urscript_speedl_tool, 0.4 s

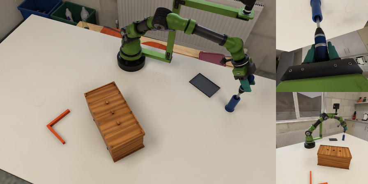R 506 802 605, 50 79 -35, 59 -1 81, 38. Camera 1014, 1 82 58, 100 -1 0

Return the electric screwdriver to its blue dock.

speedl(in_tool([0.058, -0.001, 0.072, 0.00, 0.00, 0.00]), a=5)
rq_move(178)
